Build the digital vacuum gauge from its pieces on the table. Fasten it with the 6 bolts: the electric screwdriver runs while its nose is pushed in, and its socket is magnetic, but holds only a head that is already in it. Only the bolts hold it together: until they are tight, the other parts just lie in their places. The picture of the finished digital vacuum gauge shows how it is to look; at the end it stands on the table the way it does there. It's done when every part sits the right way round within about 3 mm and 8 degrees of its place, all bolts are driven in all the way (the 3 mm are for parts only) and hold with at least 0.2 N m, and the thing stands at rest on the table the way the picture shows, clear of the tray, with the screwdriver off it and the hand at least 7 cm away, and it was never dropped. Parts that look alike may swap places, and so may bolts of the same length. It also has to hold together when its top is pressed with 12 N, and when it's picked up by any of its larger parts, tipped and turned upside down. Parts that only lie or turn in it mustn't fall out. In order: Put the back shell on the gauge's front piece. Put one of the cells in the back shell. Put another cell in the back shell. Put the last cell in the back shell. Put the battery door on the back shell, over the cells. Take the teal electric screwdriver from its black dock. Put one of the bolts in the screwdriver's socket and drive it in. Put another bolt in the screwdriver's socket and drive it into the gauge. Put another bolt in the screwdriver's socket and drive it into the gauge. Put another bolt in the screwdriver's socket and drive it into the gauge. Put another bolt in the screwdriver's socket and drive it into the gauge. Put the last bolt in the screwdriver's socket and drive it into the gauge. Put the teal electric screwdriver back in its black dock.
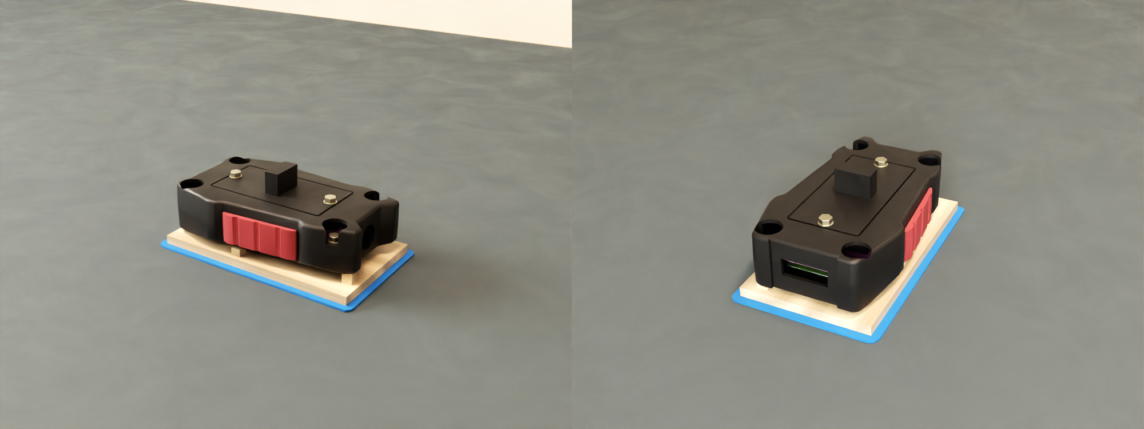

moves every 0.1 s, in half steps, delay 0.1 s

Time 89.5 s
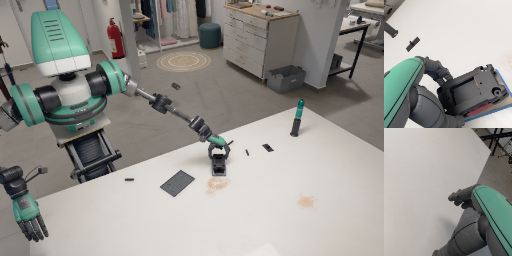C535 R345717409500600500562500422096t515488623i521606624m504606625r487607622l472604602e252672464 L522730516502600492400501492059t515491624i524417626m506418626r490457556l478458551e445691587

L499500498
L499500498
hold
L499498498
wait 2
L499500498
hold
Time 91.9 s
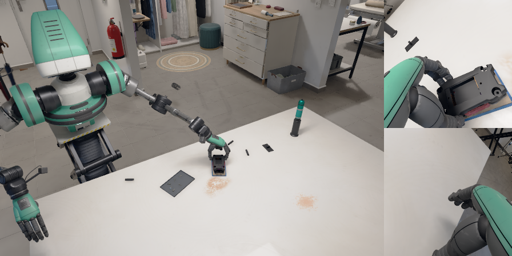C535 R345717409500600500562500422096t515488623i521606624m504606625r487607622l472604602e252672464 L522730516502600492400501492059t515491624i524417626m506418626r490457556l478458551e445691586

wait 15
Li498511499
hold
hold
L500498500
L500494500
L501492502
L502494503t500479498
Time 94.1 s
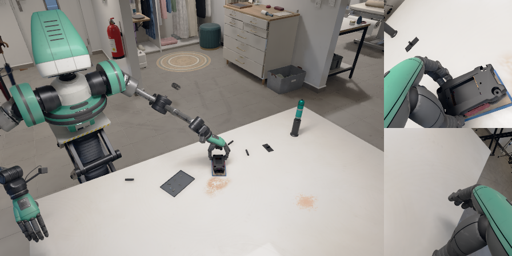C535 R345717409500600500562500422096t515488623i521606624m504606625r487607622l472604602e252672464 L522730516502600492400501492059t515491624i523417626m506418626r490457556l478458551e445691586

L501500506
L499504506
L499504503t501479498
hold
L500500500
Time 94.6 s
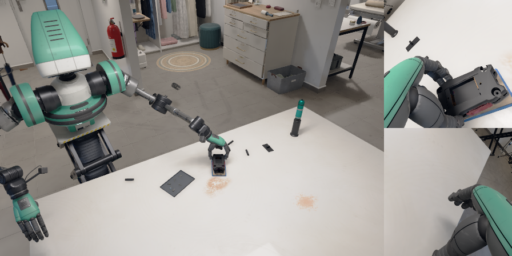C535 R345717409500600500562500422096t515488623i521606624m504606625r487607622l472604602e252672464 L522730516502600492400501492059t515491624i523417626m506418626r490457556l478458551e445691587

hold
L499500498
hold
L501500497i500511499
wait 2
L499502498t502479498
hold
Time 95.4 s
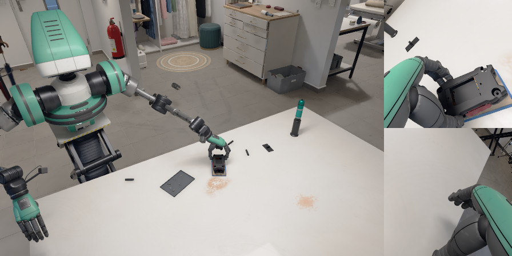C535 R345717409500600500562500422096t515488623i521606624m504606625r487607622l472604602e252672464 L522730516502600492400501492058t515491624i524417626m506418626r490457556l478458551e445691587

hold
L500498500
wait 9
Li498510499
hold
hold
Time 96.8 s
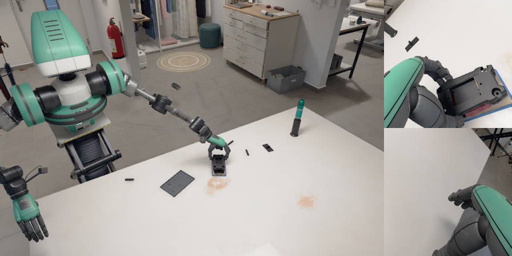C535 R345717409500600500562500422096t515488623i521606624m504606625r487607622l472604602e252672464 L522731516502600492400501492059t515491624i524417626m506418626r490457556l478458551e445691587

Lt502479498
hold
hold
hold
hold
hold
Li500511499
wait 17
L501500497
hold
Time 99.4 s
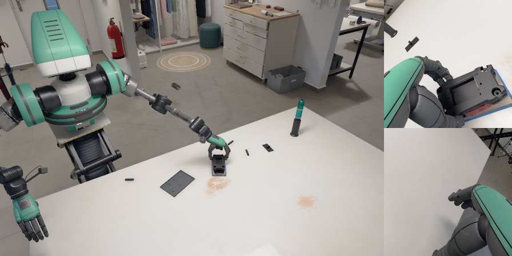C535 R345717409500600500562500422096t515488623i521606624m504606625r487607622l472604602e252672464 L522731516502600492400501492058t515491624i524417626m506418626r490457556l478458551e445691586

L499502498498502501500
hold
L498502501500502500500
L497500499500500500500
L499500498500498500500
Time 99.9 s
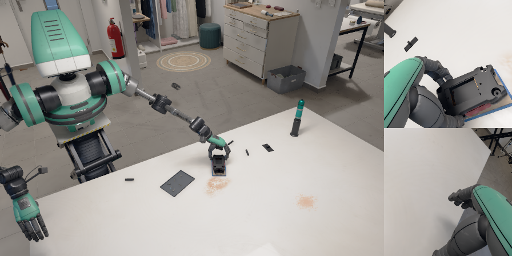C535 R345717409500600500562500422096t515488623i521606624m504606625r487607622l472604602e252672464 L522731516501600491400501493058t515491624i524417626m506418626r490457556l478458551e445691587

L499500498503498501500
L500500500504498500500t503479498
L500500500504500500500
L500500500507502500500
L500500500507504500500
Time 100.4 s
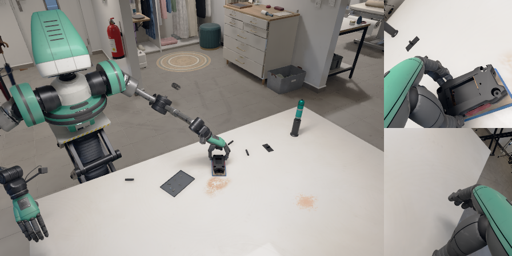C535 R345717409500600500562500422096t515488623i521606624m504606625r487607622l472604602e252672464 L522731516501600494400501492058t515491624i524417626m506418626r490457556l478458551e446691585

L502500499504506500500
L503500501504504500500
L500500500504500500500m500508498
L499500498504494500500t501479498
L499500498503490501500
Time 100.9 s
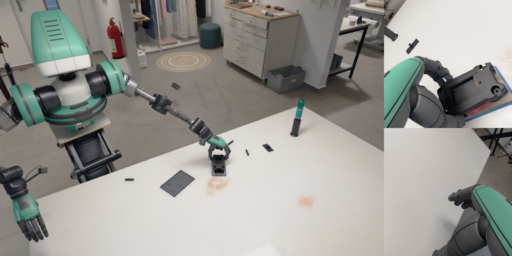C535 R345717409500600500562500422096t515488623i521606624m504606625r487607622l472604602e252672464 L522731516501600499400501494058t516491624i524417625m506419626r490457556l478458551e446690584

L499498498502496499500t501479498
L500500500500502500500
L500500500500504500500t503479498
hold
hold
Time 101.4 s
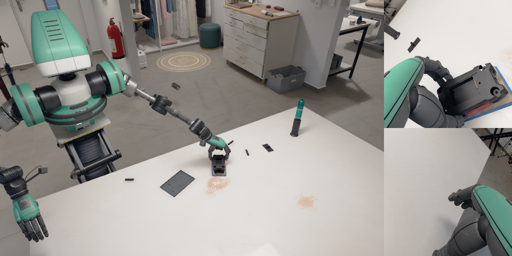C535 R345717409500600500562500422096t515488623i521606624m504606625r487607622l472604602e252672464 L522731516501600500400501493058t515491624i524417625m506418625r490457556l478458551e446690583

hold
hold
hold
hold
hold
hold
hold
Li498511499
hold
hold
hold
hold
hold
hold
Lt502479498
hold
hold
hold
hold
hold
hold
hold
Li500511499
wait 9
L500498500499498503500
hold
L500500500500500500500e504494502
hold
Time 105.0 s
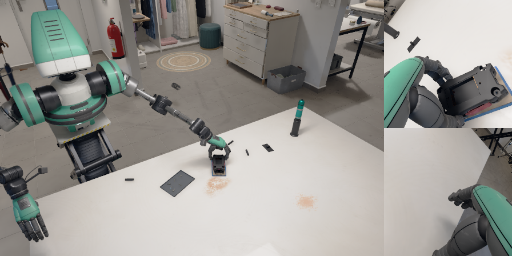C535 R345717409500600500562500422096t515488623i521606624m504606625r487607622l472604602e252672464 L522731516500600499400500492058t515491624i524417625m506418625r490457556l478458551e446690583

L500500500500502500500
hold
L500502500500500500500
L498502501502498499500
L499502503503496501500
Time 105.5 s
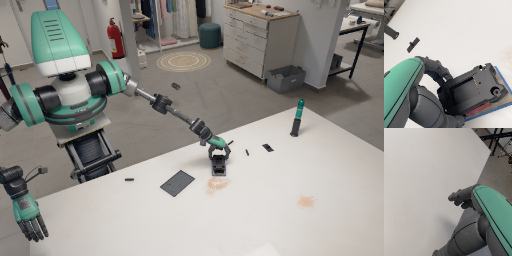C535 R345717409500600500562500422096t515488623i521606624m504606625r487607622l472604602e252672464 L522731516501600500400501493058t515491624i524417625m506418625r490457556l478458551e446689584

L499500503504498500500i498511499
L501500502507502500500
L501500502507504500500
L501500502507504500500
L501500502506504499500i499511499
